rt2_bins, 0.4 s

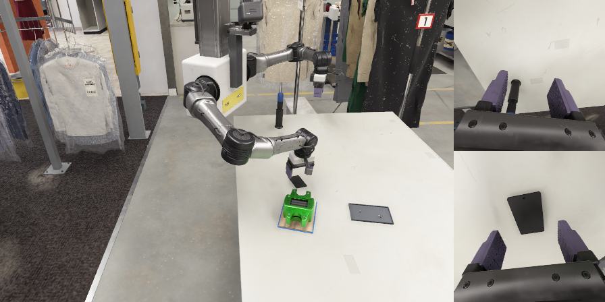R 478 -142 58, -12 12 -99, -71 -70 0, 80. L 402 341 239, 1 0 -100, 17 -99 0, 62. Base. Camera 829 -1340 878, -44 74 -50, 87 49 -3

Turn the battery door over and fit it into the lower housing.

0 130 127 122 123 123 128 51 128 128 128 128 128 128 86 128 128 128
